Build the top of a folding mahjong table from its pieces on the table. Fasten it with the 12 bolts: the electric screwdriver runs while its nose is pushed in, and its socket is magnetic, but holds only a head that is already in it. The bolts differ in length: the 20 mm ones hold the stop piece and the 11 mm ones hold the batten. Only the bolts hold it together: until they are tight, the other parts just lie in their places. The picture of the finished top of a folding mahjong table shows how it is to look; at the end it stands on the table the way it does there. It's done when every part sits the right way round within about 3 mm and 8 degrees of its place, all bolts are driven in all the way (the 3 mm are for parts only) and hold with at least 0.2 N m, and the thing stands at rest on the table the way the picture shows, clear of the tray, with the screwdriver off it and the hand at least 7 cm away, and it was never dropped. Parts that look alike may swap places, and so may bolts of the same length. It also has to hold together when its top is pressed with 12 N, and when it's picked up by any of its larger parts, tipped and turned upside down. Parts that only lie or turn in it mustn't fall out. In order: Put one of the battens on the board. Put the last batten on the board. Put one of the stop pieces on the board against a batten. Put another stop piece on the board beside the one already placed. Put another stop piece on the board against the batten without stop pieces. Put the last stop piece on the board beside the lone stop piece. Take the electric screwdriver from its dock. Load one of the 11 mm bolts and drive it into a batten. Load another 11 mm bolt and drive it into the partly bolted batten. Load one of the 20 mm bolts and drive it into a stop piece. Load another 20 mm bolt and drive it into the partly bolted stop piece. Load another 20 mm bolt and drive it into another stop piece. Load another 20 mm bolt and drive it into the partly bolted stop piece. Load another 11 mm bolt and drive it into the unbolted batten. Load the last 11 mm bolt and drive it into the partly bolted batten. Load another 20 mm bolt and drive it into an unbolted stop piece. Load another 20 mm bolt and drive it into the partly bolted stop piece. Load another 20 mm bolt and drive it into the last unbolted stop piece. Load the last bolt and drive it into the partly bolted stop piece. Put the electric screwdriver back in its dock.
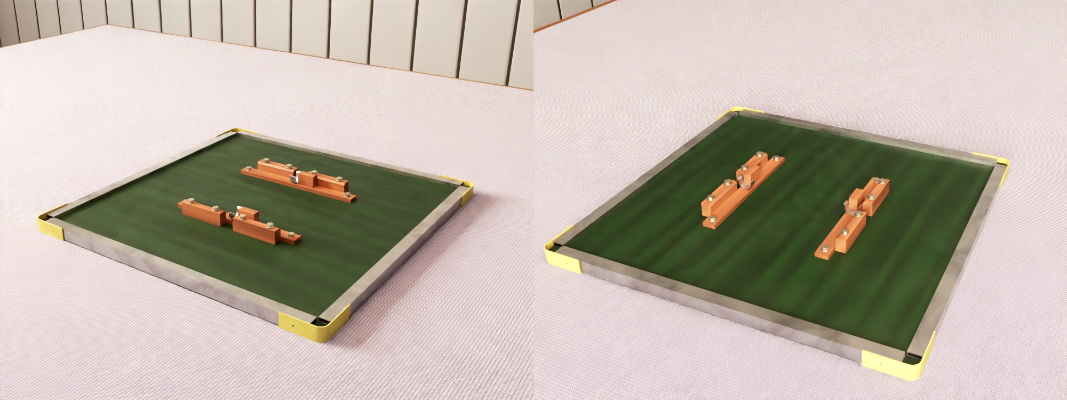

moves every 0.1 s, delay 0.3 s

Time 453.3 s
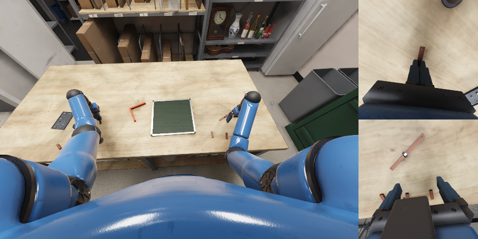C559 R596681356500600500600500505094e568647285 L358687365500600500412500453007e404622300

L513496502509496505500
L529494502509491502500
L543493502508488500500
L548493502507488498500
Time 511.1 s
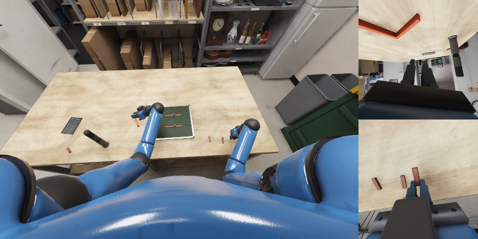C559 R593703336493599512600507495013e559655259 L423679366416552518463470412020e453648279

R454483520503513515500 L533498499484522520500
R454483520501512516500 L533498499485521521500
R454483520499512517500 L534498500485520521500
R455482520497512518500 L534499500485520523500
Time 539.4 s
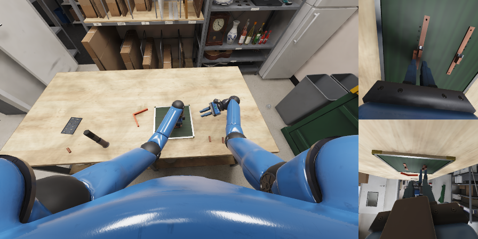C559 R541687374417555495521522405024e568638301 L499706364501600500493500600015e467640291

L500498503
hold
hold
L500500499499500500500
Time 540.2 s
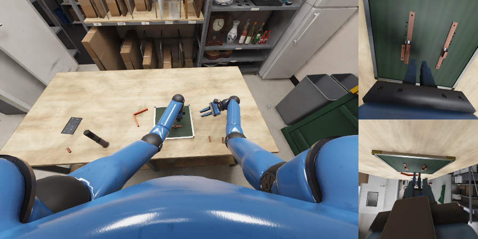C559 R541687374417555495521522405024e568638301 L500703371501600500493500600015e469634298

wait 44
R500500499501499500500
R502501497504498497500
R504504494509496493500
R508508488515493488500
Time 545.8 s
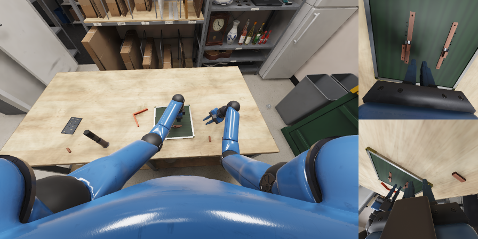C559 R550695361448585505561541433024e561650280 L500703371501600499493501600015e469634298

R517513474503479480500
R515511476500480482500
R512509480498483485500
R509507486498488490500
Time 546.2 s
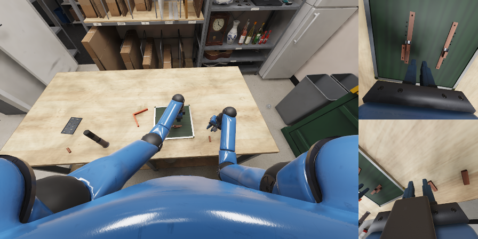C559 R558702349477597505589523462024e557654268 L500703371501600499493501600015e469634298

R506504492499493494500
R503501496499497497500
R500500499
hold
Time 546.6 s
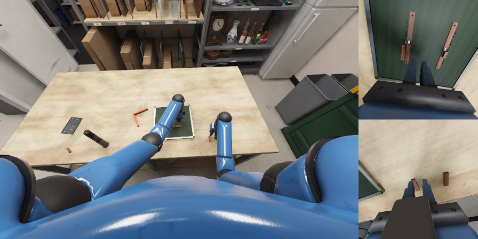C559 R563706341497600501599503485024e555655261 L500703371501600499493501600015e469634298

hold
hold
hold
hold
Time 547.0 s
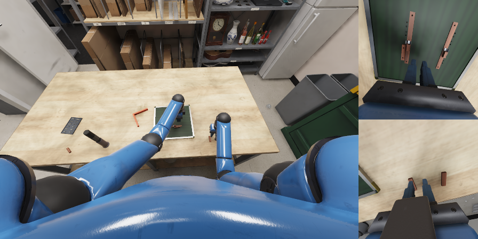C559 R564706340501600500599499489024e555655260 L500703371501600499493501600015e469634298

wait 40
R501500499
R505501497
R511502493
R520504488
R527506483500501500500
R530507480
R528508482
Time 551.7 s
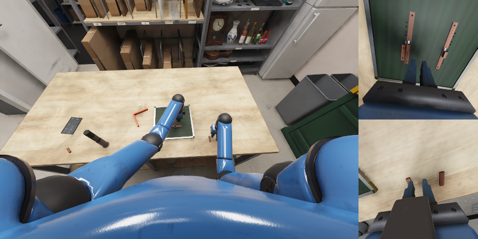C559 R565707339501600500599499489024e555655259 L500703371501600499493501600015e469634298

R521509486500501500500
R513510491
R505510496
R501508499500500499500
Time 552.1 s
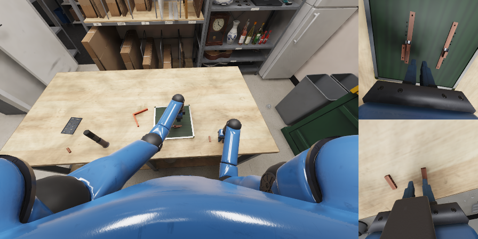C559 R577710331500600500599500488024e555656254 L500703371501600499493501600015e469634298

R500505500
R499503500
hold
hold
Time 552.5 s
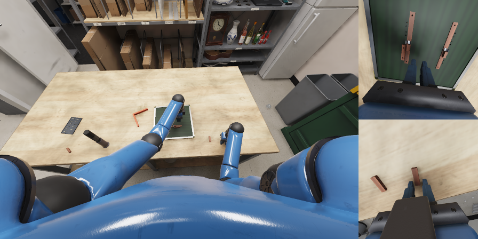C559 R582714328500600500599500487024e555656253 L500703371501600499493501600015e469634298

R500501500500500500476
hold
hold
hold
hold
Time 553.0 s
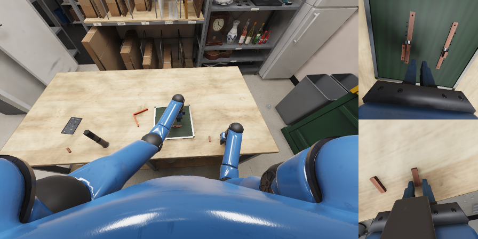C559 R582715328501600500599499487024e555656253 L500703371501600499493501600015e469634298

hold
hold
hold
hold
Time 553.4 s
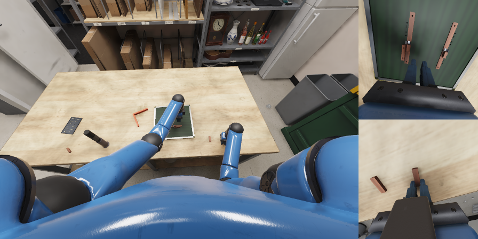C559 R582715328500600500599500487013e555656253 L500703371501600499493501600015e469634298

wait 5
R500498499
R500495500 L500500501501500500505
R496489503502500501500 L502497501502497498500
R492483507505499503500 L505493501503494494500
R483481514509498505500 L509486502503489489500
R474480522513498508500 L513479503503483484500
R468481528516498511500 L517475502502479480500
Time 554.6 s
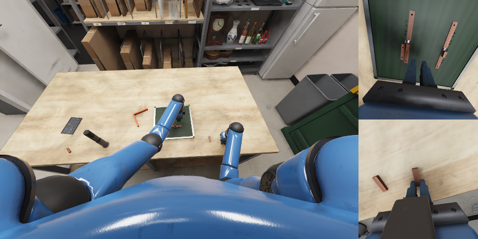C559 R581712329500600501599500487013e555656252 L500702371502600501491499600015e468635297

R464481531517498513500 L519471502499477477500
R461481532517498514500 L520468503495477476500
R460481532516498516500 L520468503492478477500
R461480531515499517500 L518468502489480478500
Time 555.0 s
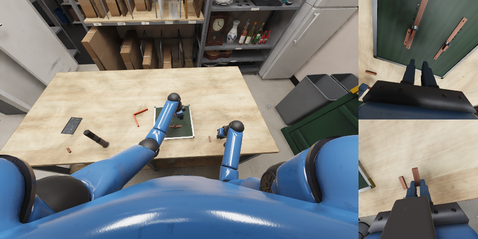C559 R571704338489597520599513491013e554656250 L506694373524597508467500594020e464639293

R461480531513500518500 L518469502487482478500
R460481531511500519500 L518473502487485480500
R461481530510500519500 L518480501488488484500
R465481527508500517500 L516490501491492489500
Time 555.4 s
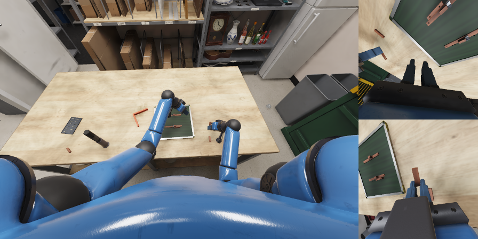C559 R556696350470587539594533499013e554656251 L513682374549586512443522579020e461641291

R470483523506500515500 L514498501495496493500
R478488517504500512500 L511503501498498497500
R487493510502500508500 L507504501
R494496504501500504500
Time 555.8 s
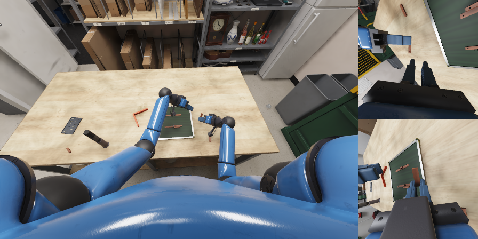C559 R536687365446566552580560507013e555656255 L522671374569571509438553557020e460640293

hold
R499500500 L500500499
hold
hold
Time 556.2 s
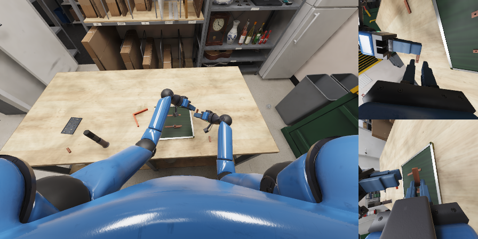C559 R530683370438557555572569509013e555655259 L525672375571570509438556555020e461640293

hold
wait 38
L503503500
L511510501
L515513502
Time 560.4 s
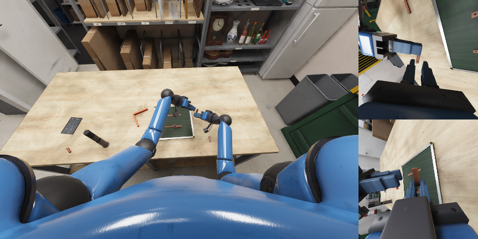C559 R530683370438557555572569509013e555655259 L525673375571570509438556555020e461640293

L512511502
L508507501
L507505501
L505504500
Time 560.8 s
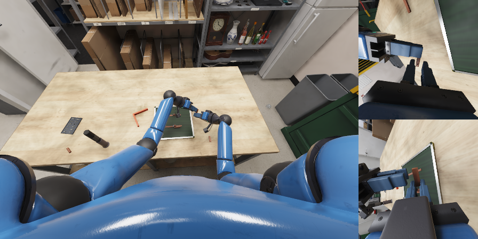C559 R530683370439557555572569509013e555655259 L529676375571570509438556555020e463639294

L502502500
hold
hold
L500500500500500500480
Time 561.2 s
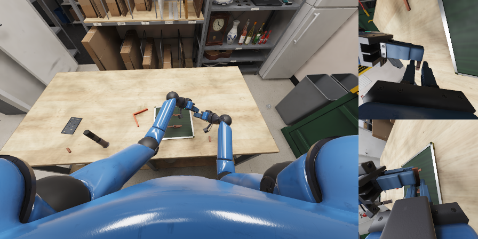C559 R530683370438557555572569509013e555655259 L533679376571570509438556555020e464638295

hold
hold
hold
hold
hold
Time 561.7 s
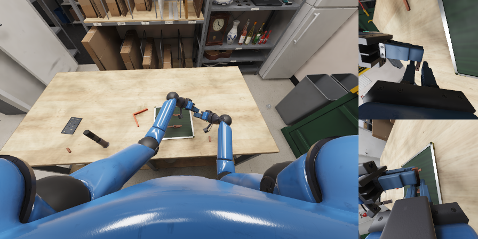C559 R530683370438557555572569509013e555655259 L533679376571570509438556555013e464638295

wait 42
R500500499500500500514
R500500499500500500509
hold
hold
hold
R500499500
hold
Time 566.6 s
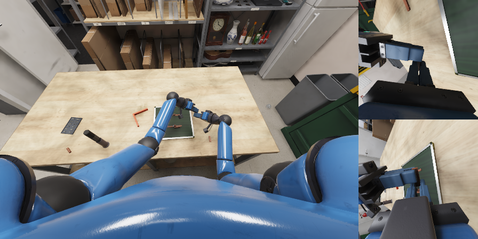C559 R530683370439557555572569509017e555655259 L533679376571570509438556555009e464638295

R502498499
R504496496
R509495492500500498500
R515495489500500496505
R523500484498500492500 L496501498502502501500
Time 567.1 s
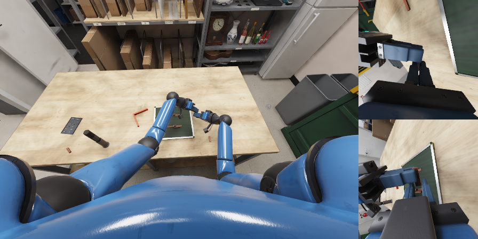C559 R530683370438557555572569509022e555655258 L533679376571570509438556555009e464638295

R531507481496499486500 L491504496504504504500
R538516478494498481500 L482510492508508509500
R544523477491498478497 L472515489513512514500
R546527475488498477500 L464519486515516518500
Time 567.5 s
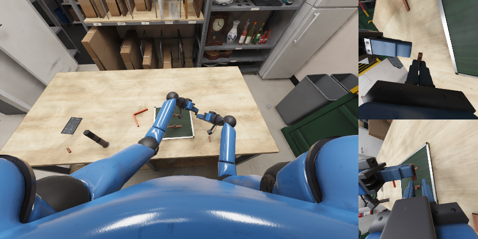C559 R537682365443562554576564508022e555656255 L532680375571570509438555557009e464638295

R546528474485498477500 L460522484514519521500
R546527473483498478500 L457523483511521523500
R547525474481498479500 L456523482509522524500
R543522476480498482500 L456522481505522524500
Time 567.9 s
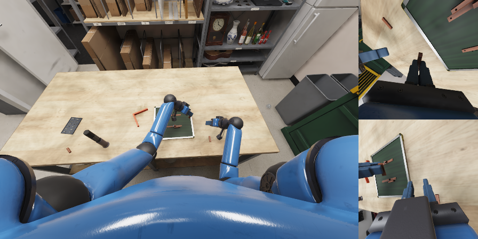C559 R553689356460580545591542505027e555656253 L523685372560579511440535572009e461642289

R537519478481499486500 L457522481502522524500
R527513484485499490500 L460521483499520522500
R517508490489499494500 L465519484497517519500
R509504495494500497500 L475516488496512514500
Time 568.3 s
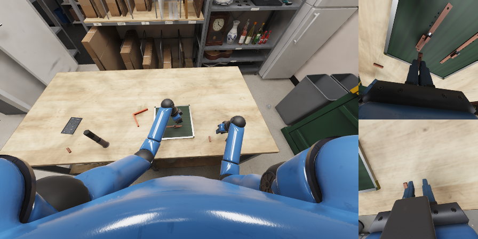C559 R573701344488597521599512501024e556655257 L503695364534594510461504592009e459646282

L485514493497508509500
R500500500500500499500 L493510497
L498506499499501501500
hold
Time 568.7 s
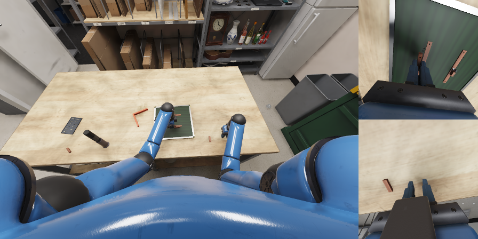C559 R584707338500600500600500501024e558655262 L486704356504600501490499599009e458647280

hold
hold
hold
hold
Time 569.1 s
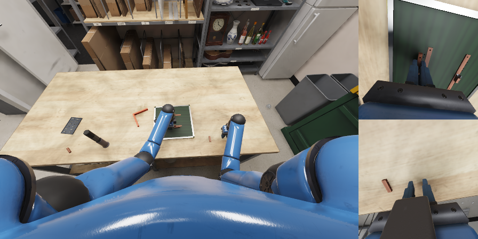C559 R584707338501600500600499501024e558655262 L484707356500600499494501600009e458647280

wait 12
L500500501
L499502503
L499503505
L500504506
L500505505
L499504503
L500504501
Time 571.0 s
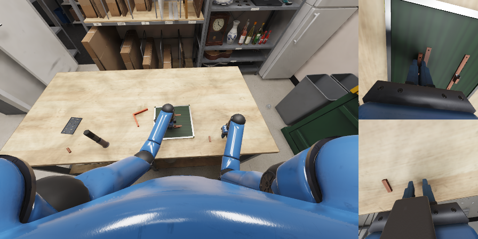C559 R584707338501600500600499501024e558655262 L484708357500600499493501600009e459647282

L500504500
L500503500
L500502501
hold
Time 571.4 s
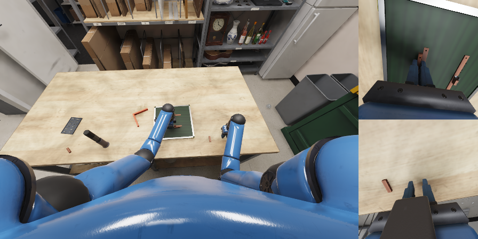C559 R584707338501600500600499501024e558655262 L484710358500600499493501600009e459646283

L500503502
hold
L499501500
R500499500 L499501500501500500500
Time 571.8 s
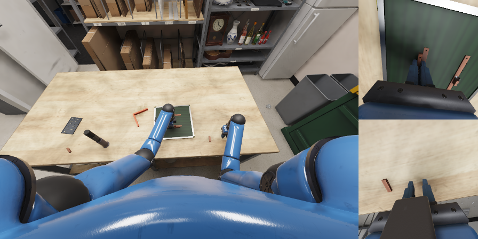C559 R584707338501600500600499501024e558655262 L484711359500600499493501600009e459646284

hold
L500502500
hold
hold
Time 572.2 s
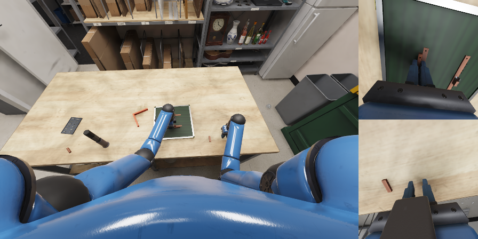C559 R583707338501600500600499501024e558655262 L484711359500600499494501600009e459646284

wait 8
L500502500500500500515
L500502500500500500506
hold
hold
hold
hold
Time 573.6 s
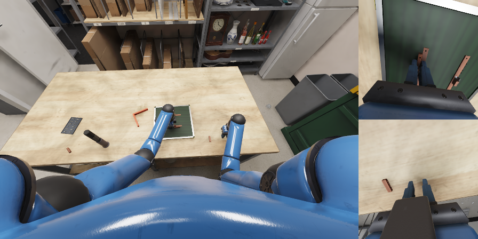C559 R584707338501600500600499501024e558655262 L484711359500600500493500600011e459646284

hold
L500498500
L500495500
L500491504
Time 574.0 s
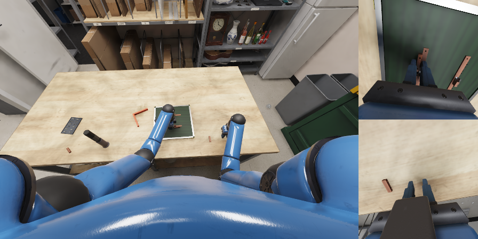C559 R584707338501600500600499501024e558655262 L484712359500600500493500600015e459646283

L500486509
L500484515
L501486521
L501489521
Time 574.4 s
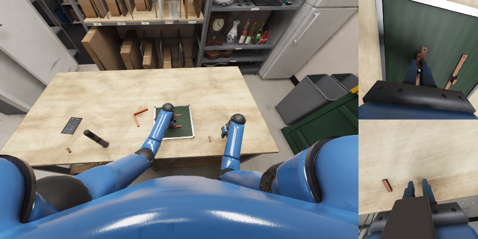C559 R584707338501600500600499501024e558655262 L484710360500600500493500600015e459645284

L500493517
L500496510
hold
hold
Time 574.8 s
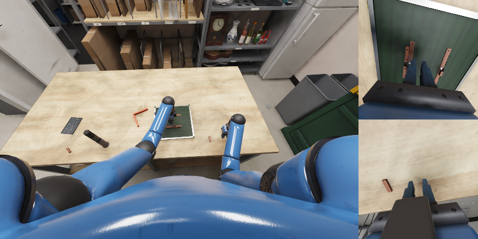C559 R584707338501600500600499501024e558655262 L484703368500600499494501600015e461641291

hold
L500500500
hold
hold
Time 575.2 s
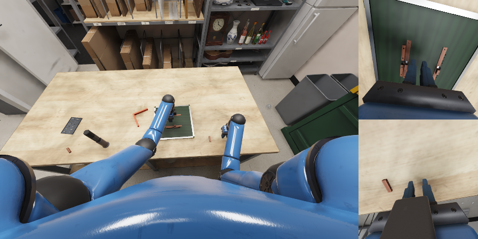C559 R584707338501600500600499501024e558655262 L484702370500600500493500600015e461639294

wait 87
R496500501
R490501502
R480502503
R469503505500499500500
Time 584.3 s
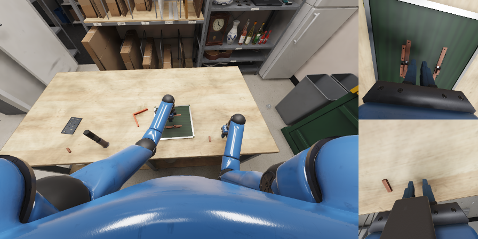C559 R584707338501600500600499501024e558655262 L484703370500600500493500600015e461639294

R462505506
R459506507
R464508506
R473509504500499501500
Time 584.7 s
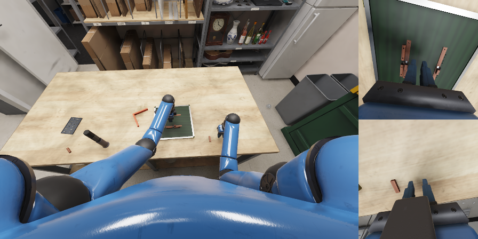C559 R575708340501600500600499502024e556655261 L484703370500600500493500600015e461639294

R485510502
R494510501
R499507500
R500504500
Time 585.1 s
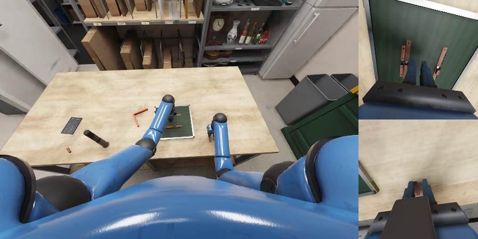C559 R559711342501600500600499502024e555655262 L484703370500600500493500600015e461639294

R500502500
hold
R500500500500500500476
hold
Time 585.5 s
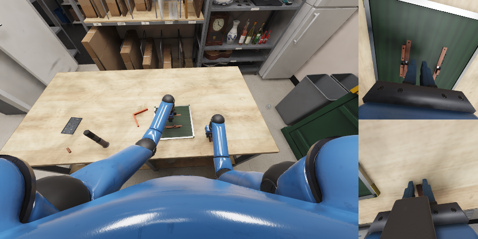C559 R558715342500600500600500503024e554655262 L484703370500600500493500600015e461639294

hold
R500499500
hold
hold
hold
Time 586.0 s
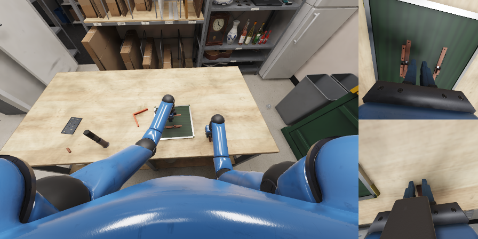C559 R558715342500600500600500503014e554655262 L484703370500600500493500600015e461639294

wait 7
R500497500
R500494500 L500500500500500500505
R496490502502500501500 L500498500500497499500
R492485505504500503500 L501494500501493496500
R483482511507500507500 L502488499501487492500
